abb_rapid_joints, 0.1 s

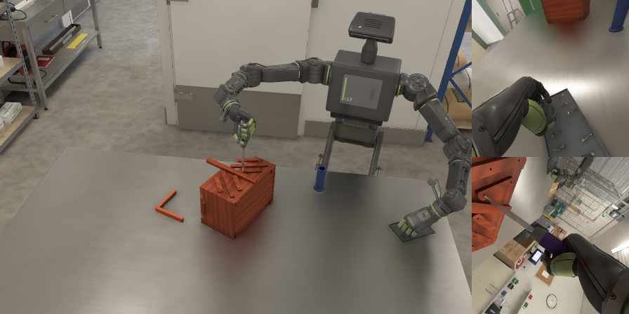R joints 98 53 -86 55 -34 52 29, 702 -342 1133, 96 15 -23, -19 96 -18, 0, tips 35 62 103, 19 35 71, 6 34 70, -9 31 65, -22 37 54. L joints 55 43 -52 56 101 -72 -48, 551 288 783, -22 -19 -96, -63 78 0, 0, tips 18 -35 106, 19 -58 108, 7 -43 74, -10 -40 66, -22 -39 60. Torso joints 369. Base. Camera 1996 96 2090, -76 -27 -60, -34 94 1
T_ROB_R: MoveAbsJ [98.2,52.6,-86.3,54.8,-33.5,52.3,28.8], vmax, fine, tool0;
T_ROB_R: g_MoveTo 0.0;
T_ROB_R: Set_thumb [35.4,62.1,103.4];
T_ROB_R: Set_index [19.4,35.0,71.1];
T_ROB_R: Set_middle [5.9,34.2,70.3];
T_ROB_R: Set_ring [-8.7,30.8,65.4];
T_ROB_R: Set_little [-21.7,37.3,54.4];
T_ROB_L: MoveAbsJ [54.8,42.9,-51.5,55.9,101.1,-71.9,-47.8], vmax, fine, tool0;
T_ROB_L: g_MoveTo 0.5;
T_ROB_L: Set_thumb [17.5,-35.3,106.3];
T_ROB_L: Set_index [18.5,-58.3,108.2];
T_ROB_L: Set_middle [6.6,-43.3,74.2];
T_ROB_L: Set_ring [-9.8,-40.3,66.0];
T_ROB_L: Set_little [-21.7,-38.8,60.0];
Set_torso [368.5];
Set_base [0.0,0.0,0.0];

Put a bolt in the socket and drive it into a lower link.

T_ROB_R: MoveAbsJ [98.1,52.8,-86.4,55.1,-33.6,52.3,29.0], vmax, fine, tool0;
T_ROB_R: Set_thumb [34.2,64.2,102.6];
T_ROB_R: Set_index [21.4,44.0,58.1];
T_ROB_R: Set_middle [6.2,43.2,58.3];
T_ROB_R: Set_ring [-9.8,42.8,51.4];
T_ROB_R: Set_little [-20.9,37.3,53.7];
T_ROB_L: g_MoveTo 0.9;
T_ROB_L: Set_thumb [17.6,-35.0,106.3];
T_ROB_L: Set_index [18.5,-58.1,108.2];
T_ROB_L: Set_middle [6.5,-43.1,73.6];
T_ROB_L: Set_ring [-9.8,-40.5,65.5];
T_ROB_L: Set_little [-21.6,-38.8,60.0];
